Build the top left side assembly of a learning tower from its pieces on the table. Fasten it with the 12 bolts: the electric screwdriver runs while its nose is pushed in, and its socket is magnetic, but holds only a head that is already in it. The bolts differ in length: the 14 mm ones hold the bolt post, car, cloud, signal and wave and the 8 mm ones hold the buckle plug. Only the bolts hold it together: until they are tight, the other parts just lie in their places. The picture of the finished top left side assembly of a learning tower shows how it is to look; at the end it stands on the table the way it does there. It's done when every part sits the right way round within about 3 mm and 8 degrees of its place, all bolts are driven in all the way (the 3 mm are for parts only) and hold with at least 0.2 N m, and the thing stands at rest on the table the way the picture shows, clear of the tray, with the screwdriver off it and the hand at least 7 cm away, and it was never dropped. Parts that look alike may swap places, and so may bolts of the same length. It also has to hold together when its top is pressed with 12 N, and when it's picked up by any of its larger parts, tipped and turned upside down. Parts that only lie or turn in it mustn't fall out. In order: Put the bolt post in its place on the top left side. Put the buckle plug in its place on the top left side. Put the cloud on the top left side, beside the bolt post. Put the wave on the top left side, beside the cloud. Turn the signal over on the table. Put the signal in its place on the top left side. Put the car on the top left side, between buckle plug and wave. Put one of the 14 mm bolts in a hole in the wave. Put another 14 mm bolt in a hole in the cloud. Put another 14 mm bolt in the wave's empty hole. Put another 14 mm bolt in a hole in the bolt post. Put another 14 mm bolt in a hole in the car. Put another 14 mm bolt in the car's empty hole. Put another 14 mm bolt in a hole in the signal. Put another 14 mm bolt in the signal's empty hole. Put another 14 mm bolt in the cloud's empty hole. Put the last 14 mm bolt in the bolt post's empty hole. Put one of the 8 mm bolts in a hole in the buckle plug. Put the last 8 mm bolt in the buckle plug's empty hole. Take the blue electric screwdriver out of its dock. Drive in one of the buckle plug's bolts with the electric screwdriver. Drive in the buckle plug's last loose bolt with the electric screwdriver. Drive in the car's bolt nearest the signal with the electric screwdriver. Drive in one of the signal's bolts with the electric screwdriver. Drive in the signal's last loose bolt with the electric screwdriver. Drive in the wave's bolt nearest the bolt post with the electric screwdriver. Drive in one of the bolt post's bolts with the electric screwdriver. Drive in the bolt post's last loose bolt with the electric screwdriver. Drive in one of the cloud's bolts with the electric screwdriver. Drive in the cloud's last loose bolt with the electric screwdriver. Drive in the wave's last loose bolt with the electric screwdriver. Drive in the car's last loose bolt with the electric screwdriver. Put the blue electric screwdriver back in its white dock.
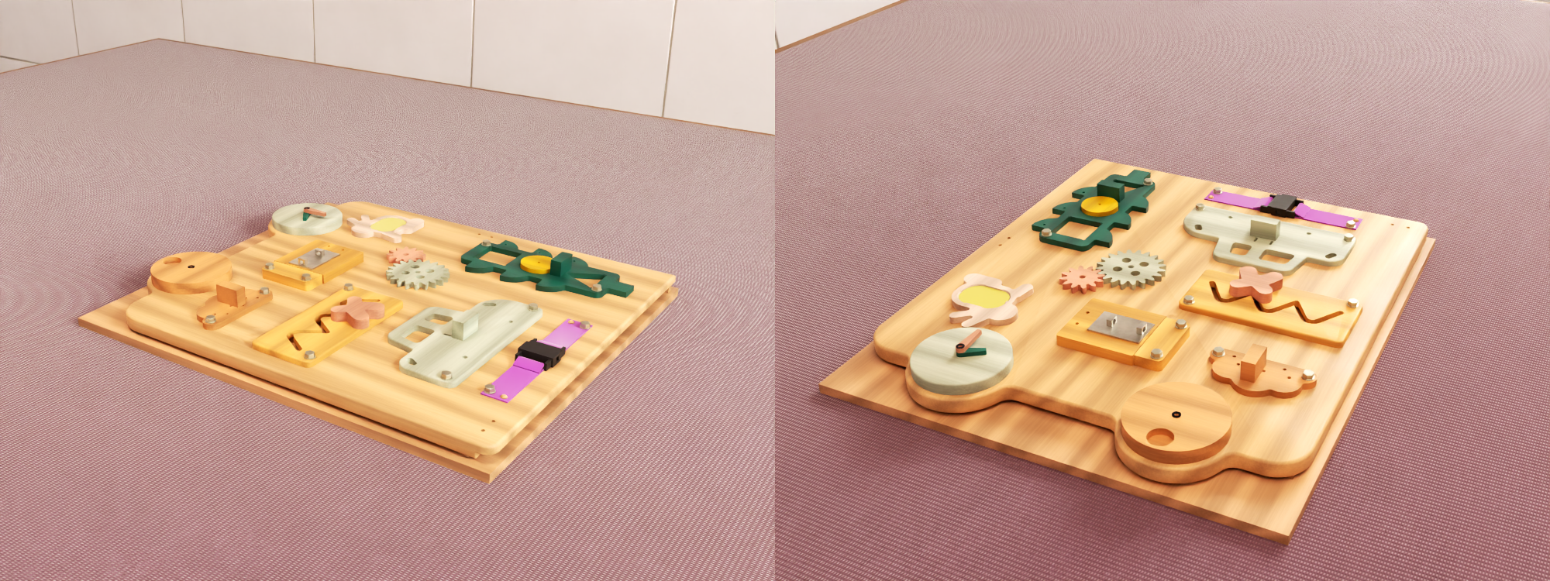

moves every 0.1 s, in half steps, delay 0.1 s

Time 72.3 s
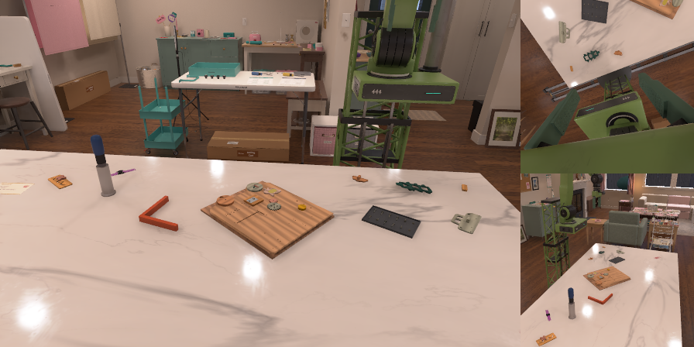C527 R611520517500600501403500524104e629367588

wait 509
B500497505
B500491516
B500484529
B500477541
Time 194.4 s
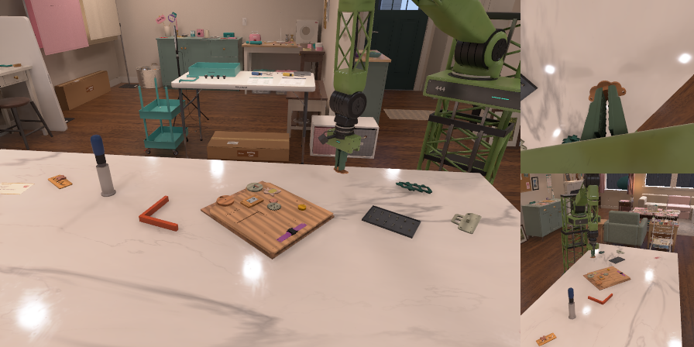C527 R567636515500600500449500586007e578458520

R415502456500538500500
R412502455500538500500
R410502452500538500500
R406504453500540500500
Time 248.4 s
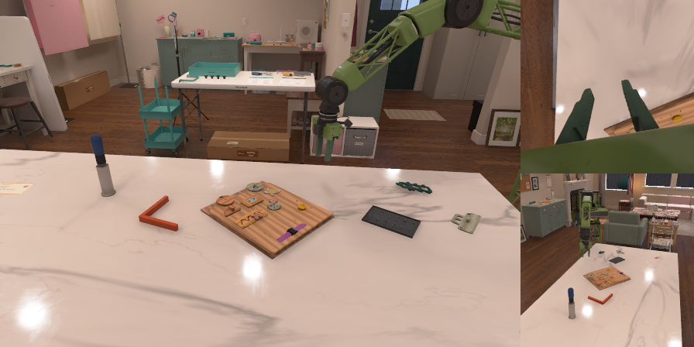C527 R561630534497600499542500409047e660504553

B493504496
hold
hold
hold
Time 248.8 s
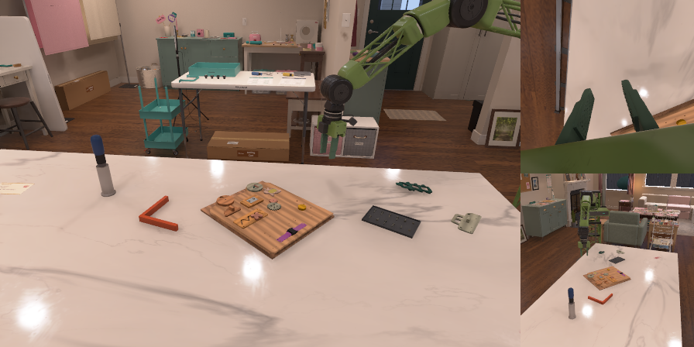C527 R564630536497600499541500409047e662504553

hold
hold
hold
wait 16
R502500499500498500500
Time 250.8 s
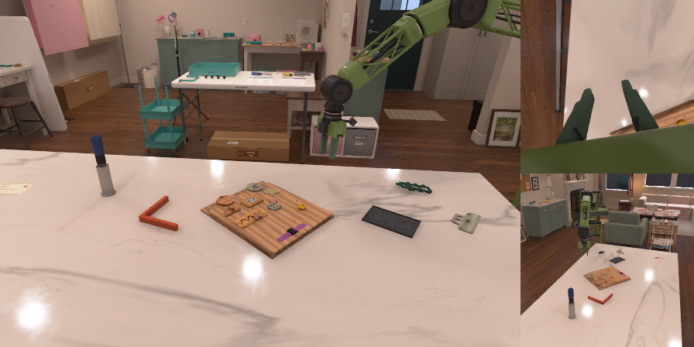C527 R564630536497600499541500409047e662504554

R507502496501492497500
R514502493500482493500
R524502489498470489500
R533502485497458485500
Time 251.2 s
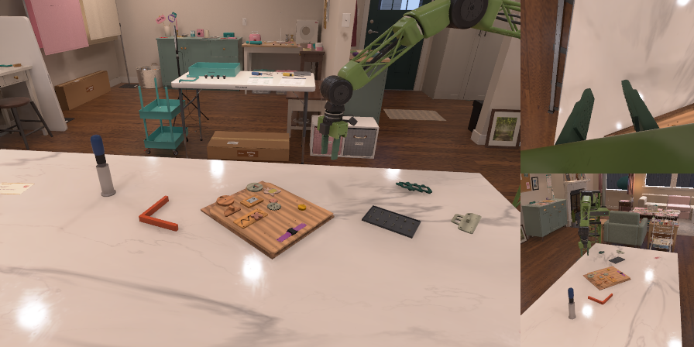C527 R567631535502600498553498415047e662504553

R543502481495448482500
R548504478493440478500
R552502480490438478500
R550504478487438477500
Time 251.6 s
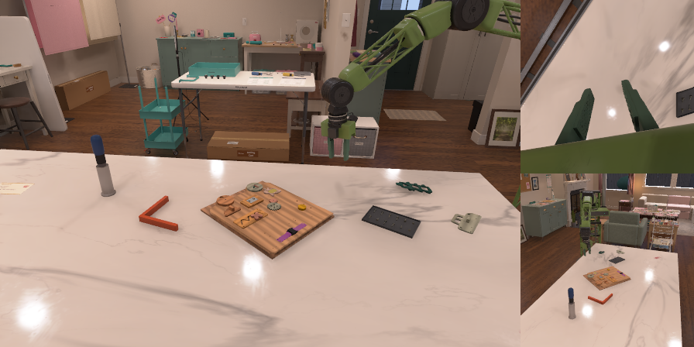C527 R577631530517598497583484446047e662506550

R552504480483438478500
R552504480480438477500
R552504480477438477500
R550506478474440476500
